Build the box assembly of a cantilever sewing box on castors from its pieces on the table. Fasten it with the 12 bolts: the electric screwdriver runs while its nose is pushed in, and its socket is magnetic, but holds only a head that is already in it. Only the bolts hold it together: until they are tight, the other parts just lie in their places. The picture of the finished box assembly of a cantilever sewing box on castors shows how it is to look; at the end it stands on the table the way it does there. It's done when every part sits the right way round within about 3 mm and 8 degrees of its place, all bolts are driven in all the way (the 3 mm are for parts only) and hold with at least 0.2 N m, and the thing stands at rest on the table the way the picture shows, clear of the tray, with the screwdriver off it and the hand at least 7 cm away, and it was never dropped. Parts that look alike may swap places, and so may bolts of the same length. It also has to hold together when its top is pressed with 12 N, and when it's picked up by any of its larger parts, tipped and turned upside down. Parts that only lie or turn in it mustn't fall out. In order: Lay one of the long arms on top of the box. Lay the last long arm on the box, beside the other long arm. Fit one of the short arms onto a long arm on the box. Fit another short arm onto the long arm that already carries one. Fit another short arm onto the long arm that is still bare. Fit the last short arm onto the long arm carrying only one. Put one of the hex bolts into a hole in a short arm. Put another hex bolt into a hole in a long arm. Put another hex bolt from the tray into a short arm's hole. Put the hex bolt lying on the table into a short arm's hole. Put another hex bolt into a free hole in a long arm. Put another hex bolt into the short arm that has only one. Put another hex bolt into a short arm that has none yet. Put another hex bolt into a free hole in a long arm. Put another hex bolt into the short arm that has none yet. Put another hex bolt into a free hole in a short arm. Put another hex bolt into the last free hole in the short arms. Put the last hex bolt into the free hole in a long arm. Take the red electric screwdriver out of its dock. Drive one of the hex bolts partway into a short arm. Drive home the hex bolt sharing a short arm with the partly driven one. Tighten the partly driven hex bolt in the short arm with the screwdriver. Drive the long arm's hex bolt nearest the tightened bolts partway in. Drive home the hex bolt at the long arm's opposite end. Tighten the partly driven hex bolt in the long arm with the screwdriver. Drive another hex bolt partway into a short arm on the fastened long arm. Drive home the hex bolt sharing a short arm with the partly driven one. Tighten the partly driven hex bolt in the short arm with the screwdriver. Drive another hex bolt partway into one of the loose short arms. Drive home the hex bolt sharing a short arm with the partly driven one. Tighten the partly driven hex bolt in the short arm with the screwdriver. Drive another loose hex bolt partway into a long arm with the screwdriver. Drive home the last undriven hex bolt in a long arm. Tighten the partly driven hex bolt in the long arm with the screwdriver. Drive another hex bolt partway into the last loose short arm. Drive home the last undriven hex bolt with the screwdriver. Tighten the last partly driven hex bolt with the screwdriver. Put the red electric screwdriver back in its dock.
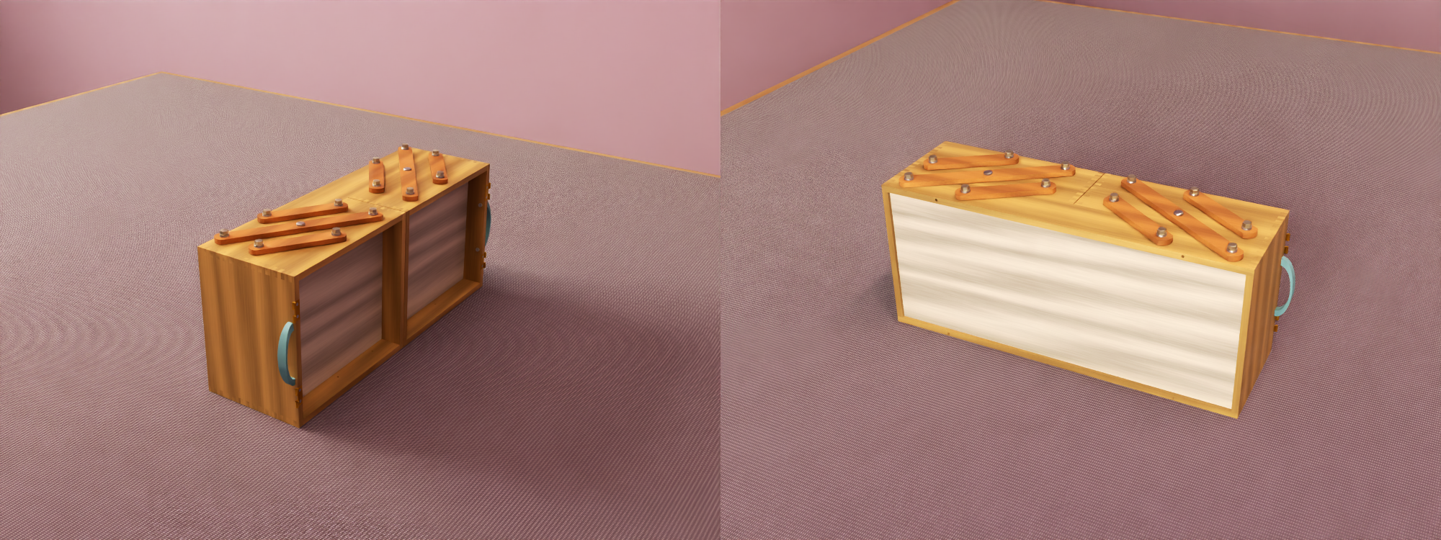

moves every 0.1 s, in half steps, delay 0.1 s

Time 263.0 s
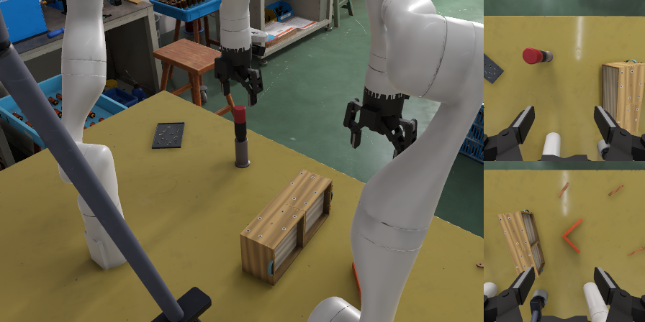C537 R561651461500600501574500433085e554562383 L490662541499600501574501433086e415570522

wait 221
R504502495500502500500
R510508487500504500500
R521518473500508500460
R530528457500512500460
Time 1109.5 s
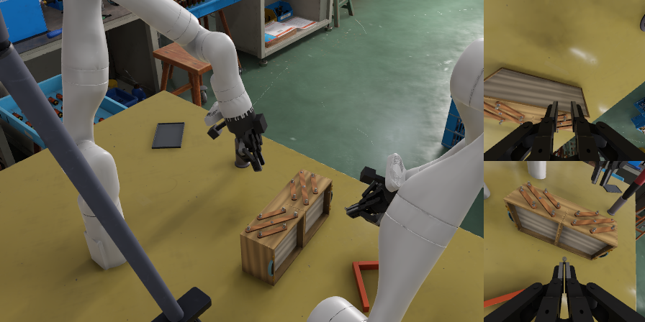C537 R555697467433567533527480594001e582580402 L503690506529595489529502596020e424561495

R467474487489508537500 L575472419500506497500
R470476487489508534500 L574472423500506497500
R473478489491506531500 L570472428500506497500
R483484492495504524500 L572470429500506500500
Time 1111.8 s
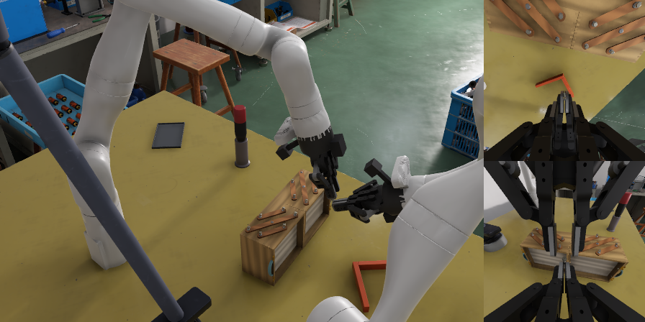C537 R547689464417544534538501593001e591587402 L541679466529595486538502592020e449567486

L502512501
L502516501
L500516500
L501516498
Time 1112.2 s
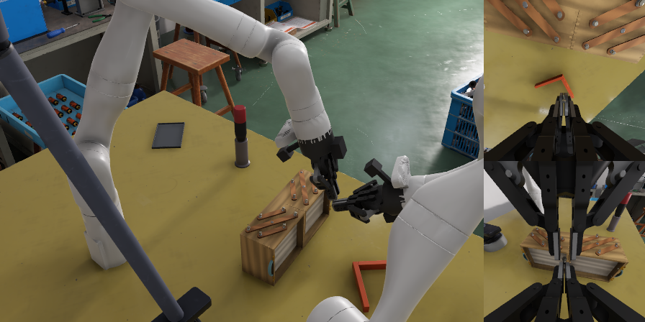C537 R547689464417544534538501593001e591587402 L542681466529595486538502592013e451567486

L504510498
L504506498
hold
hold
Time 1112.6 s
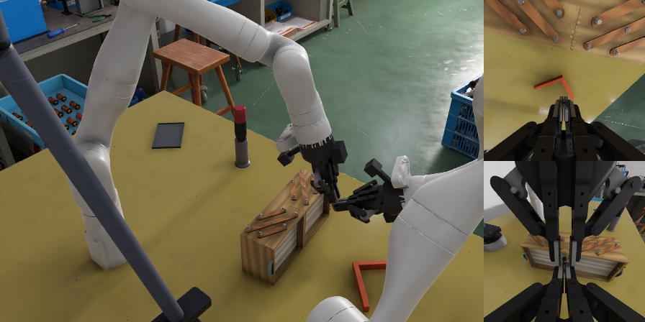C537 R547689464417544534538501593001e591587402 L542683466529595486538502592013e452568486

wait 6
L500500500500500500497
hold
L500500500500500500493
hold
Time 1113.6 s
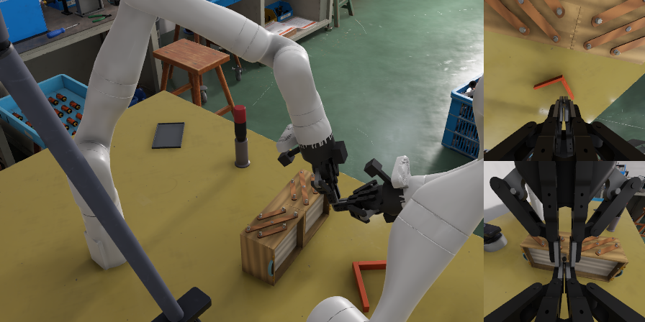C537 R547689464417544534538501593001e591587402 L542684466529595486538502592007e452568486

hold
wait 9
R498500499500500500524
hold
hold
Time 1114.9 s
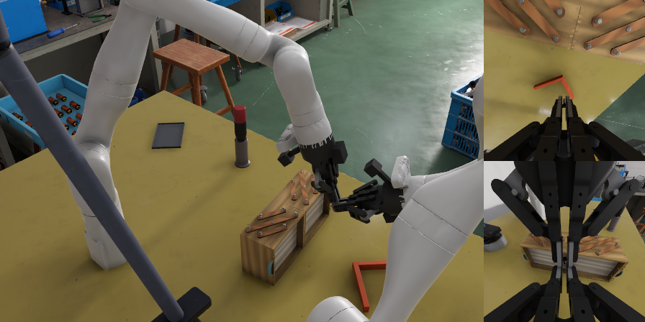C537 R546689464417544534538501593018e591587402 L542684466529595486538502592006e452568486

hold
hold
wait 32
L499500502
L496498502
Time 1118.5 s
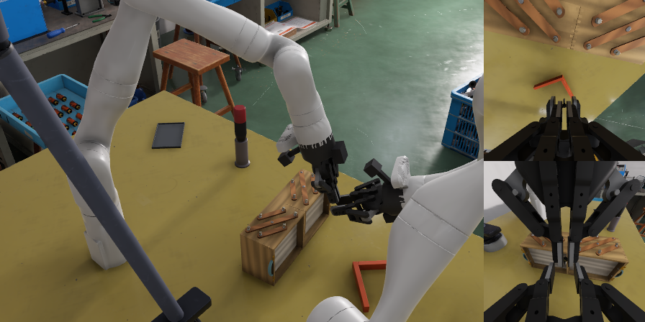C537 R546689464417544534538501593030e591587402 L542684466529595486538502592006e452568486

R503500500 L491498508
R510502497 L485498519
R516502495 L482500537
R522504491 L479500557501500498500
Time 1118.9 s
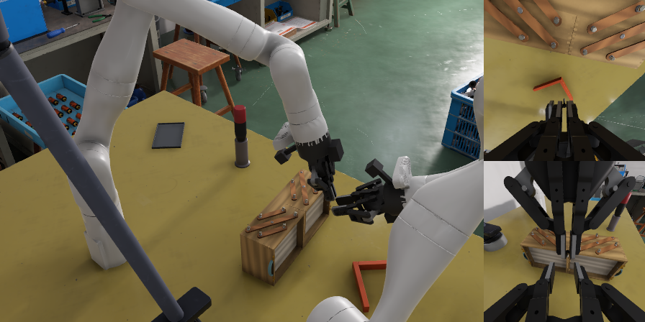C537 R548689464417544534538501593030e591587402 L540683469529595486538502592006e451567487

R522504491 L476504575
R519504492 L476506587
R512502494 L474508593
R508502496 L476508597501500498500
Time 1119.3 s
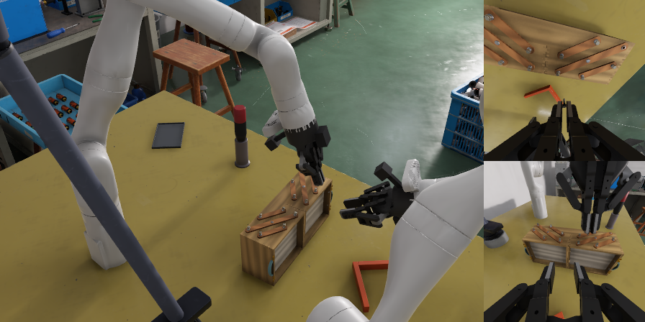C537 R552690462417544534538501593030e593588401 L535684485530594487538501592006e446566493

L477510596
L479512590
L482512577
L485514556
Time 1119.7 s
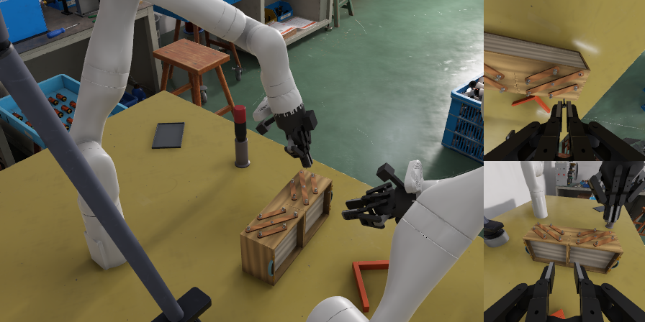C537 R552690462417544534538501593030e594588401 L530686504531594487538500592006e442567501

L491514538
L495514519
L498510509
L499506502
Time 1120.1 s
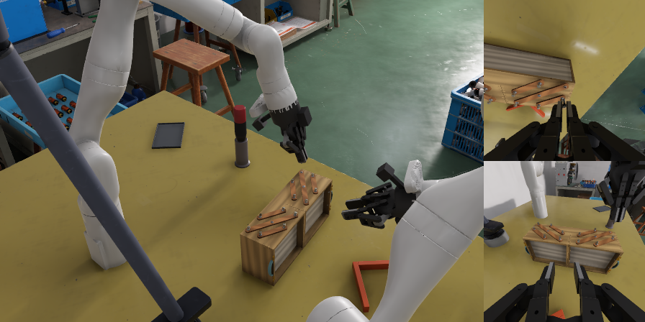C537 R552690462417544534538501593030e594588401 L529689511531594487538501592006e442568506

hold
L500502500
L500500500503500500500
L500500500
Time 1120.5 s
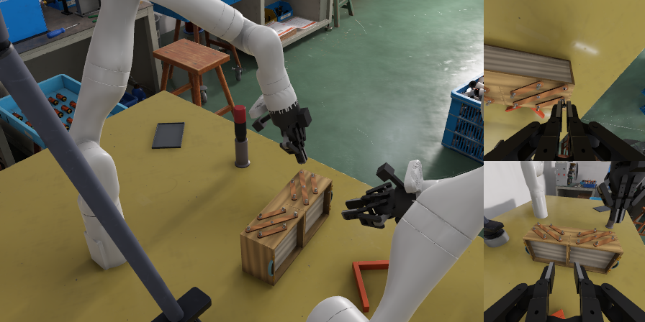C537 R552690462417544534538501593030e594588401 L529690512531594487538500592006e442569506

hold
hold
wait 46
L500502500
L500508500
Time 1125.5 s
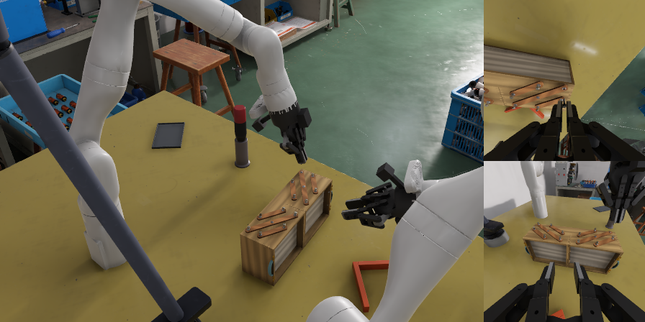C537 R552690462417544534538501593030e594588401 L529690511531594488538499592006e442568506

L500514500
L500516500
L500514500
L500514500
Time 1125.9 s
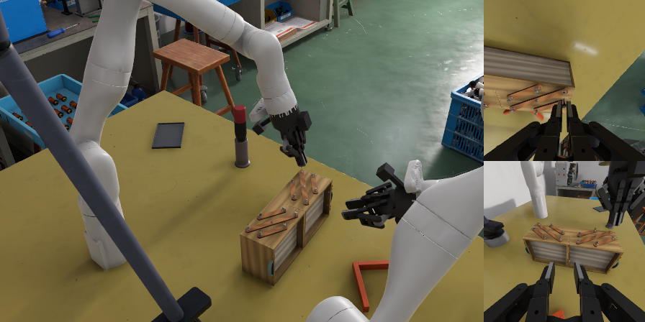C537 R552690462417544534538501593030e594588401 L529692511531594488538499592006e443569507

L500514500
L500514500
L500514500
L502514501
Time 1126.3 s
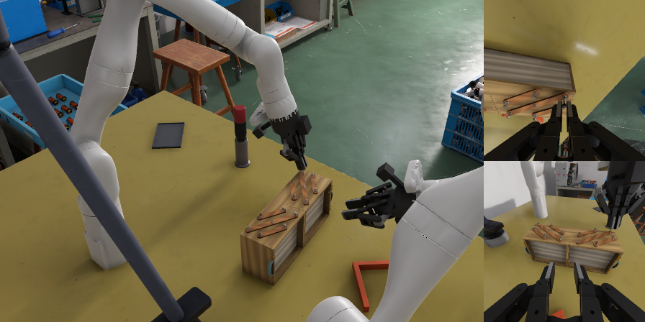C537 R552690462417544534538501593030e594588401 L529695511531594488538499592006e445570508

L501512498
L500506500
hold
hold
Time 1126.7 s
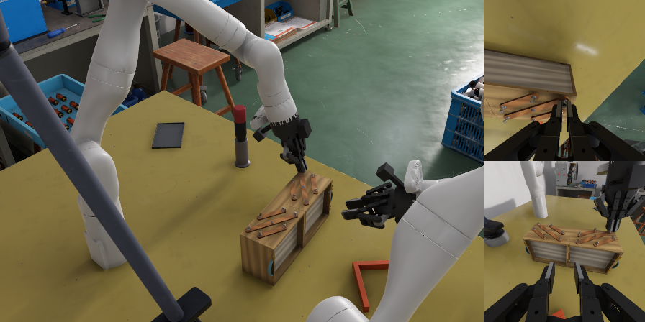C537 R552690462417544534538501593030e594588401 L529697511531594488538499592006e446571508

hold
hold
hold
hold
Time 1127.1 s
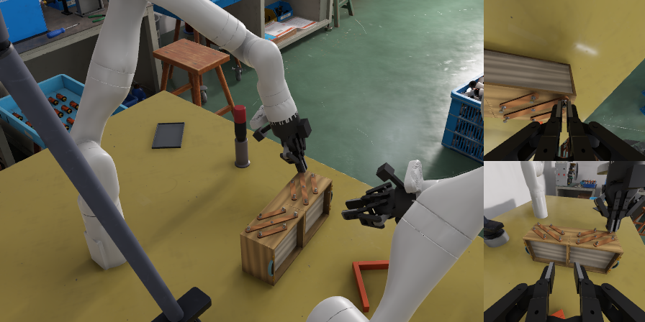C537 R552690462417544534538501593030e594588401 L529697512531594488538499592006e446571508

hold
hold
hold
hold
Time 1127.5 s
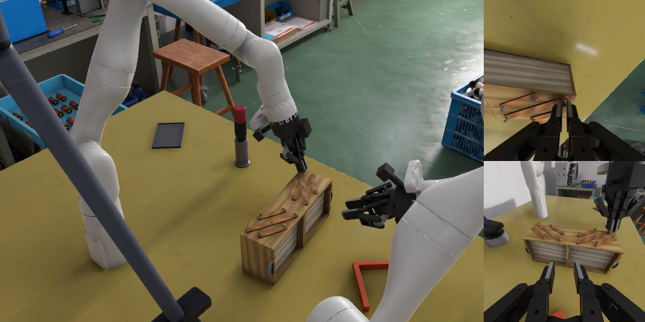C537 R552690462417544534538501593030e594588401 L529697512531594488538499592006e446571508

hold
hold
hold
hold
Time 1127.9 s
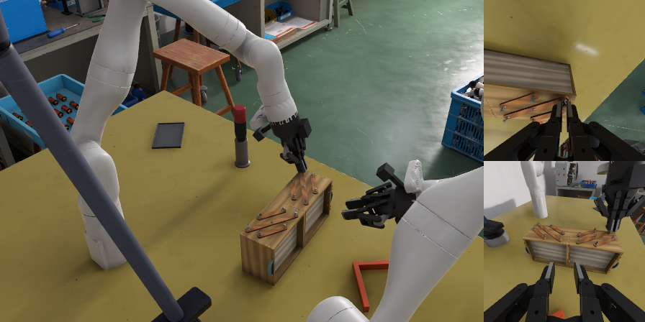C537 R552690462417544534538501593030e594588401 L529697512531594488538499592006e446571508

hold
hold
hold
hold
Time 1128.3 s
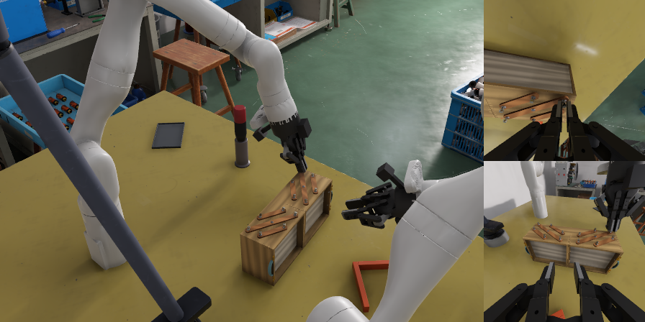C537 R552690462417544534538501593030e594588401 L529697512531594488538499592006e446571508

hold
hold
hold
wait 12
L500500500498500499500
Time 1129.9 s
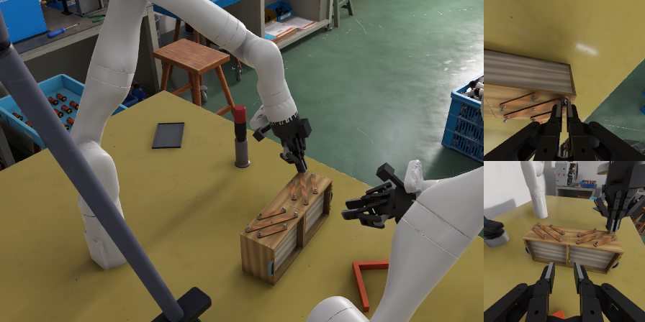C537 R552690462417544534538501593030e594588401 L529697512531594488538499592006e446571508

L500500500499500494500
hold
hold
L499498502501500498500
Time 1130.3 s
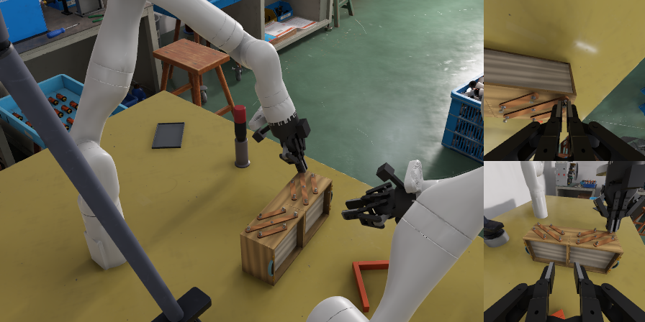C537 R552690462417544534538501593030e594588401 L529697511533594488538499592006e445571509

hold
hold
hold
hold
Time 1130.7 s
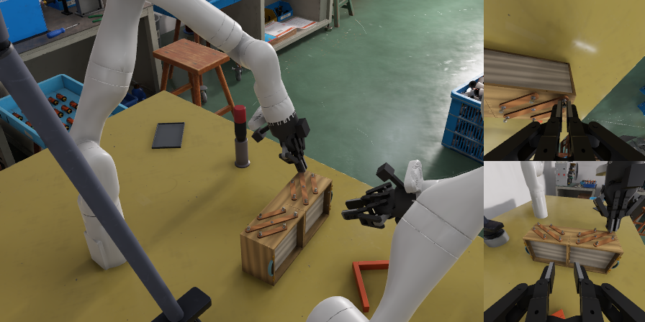C537 R552690462417544534538501593030e594588401 L529697512534593488538498592006e444570509

hold
hold
hold
hold
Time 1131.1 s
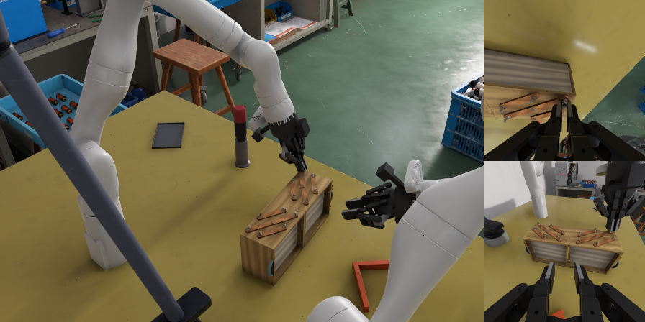C537 R552690462417544534538501593030e594588401 L529697512534593488538498592006e444570509

hold
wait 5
L500500500500500497500
L500500500499500494500
hold
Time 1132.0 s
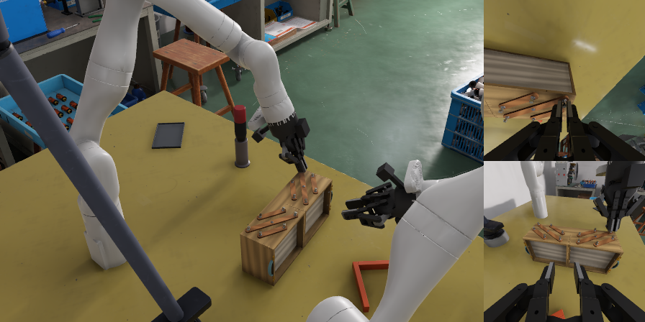C537 R552690462417544534538501593030e594588401 L529697512535593488538498592006e444570509

hold
hold
hold
hold
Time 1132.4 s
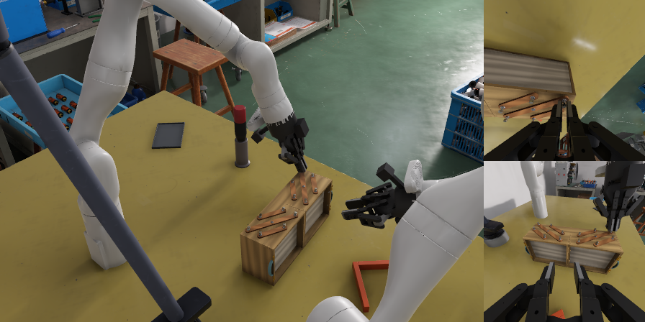C537 R552690462417544534538501593030e594588401 L529697512536593488538497592006e443570510

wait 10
L500500500500500500507
hold
hold
hold
hold
hold
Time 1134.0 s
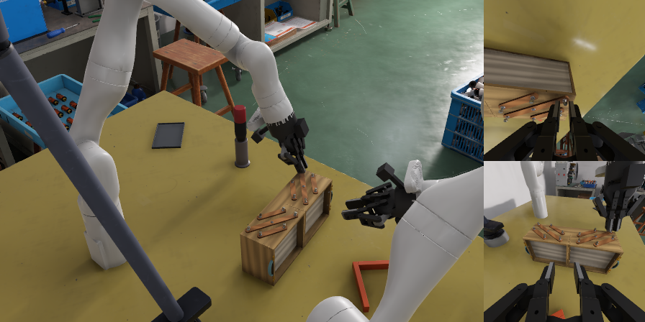C537 R552690462417544534538501593030e594588401 L529697512536593488538497592013e443570510

hold
hold
hold
hold
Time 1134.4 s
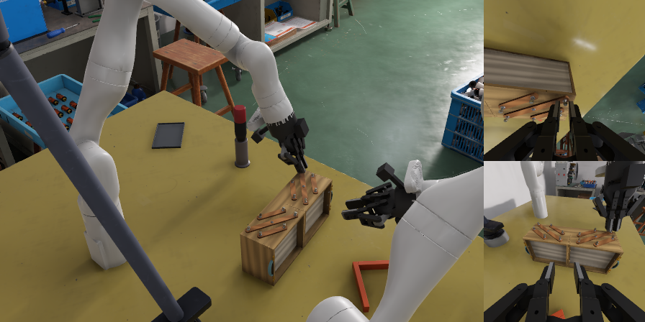C537 R552690462417544534538501593030e594588401 L529697512536593488538497592013e443570510

hold
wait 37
R491498506500502503500 L500496500
R479498511500504503477 L500492500
R456498524502510504500 L499484504500500503500
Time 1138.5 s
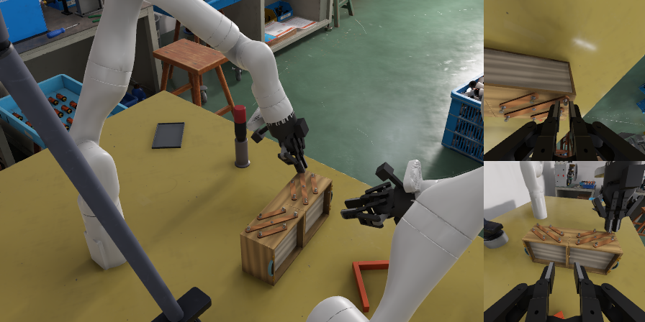C537 R551690463417543534539501592030e594588401 L529697512536593488538497592013e443570510

R439496537505516504500 L494478511501500506500
R424500540504520505500 L483470525503498512500
R418504541504522505500 L476468542504496521500
R429512534504518505500 L469470557505494526500
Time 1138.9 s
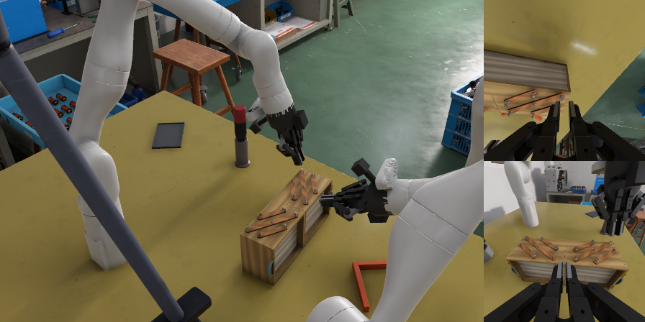C537 R538690470420540544549501587004e591587403 L526691515530595490537498593013e442569508

R449518524503514502500 L463478565506494532540
R475520513502510501500 L455480572508494536540
R488516506 L453478575508492539540
R499510502 L455478576509492537524
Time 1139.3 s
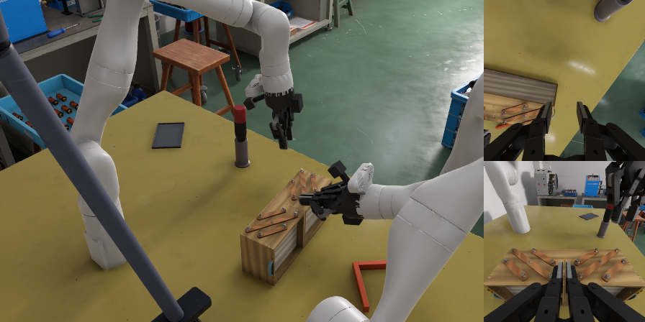C537 R529693474423537552556500583004e592589406 L518686529509599495533502594050e445570507

L457480573509494537500
L459480574509494537500
L457480576511492538500
L455482572511492538500
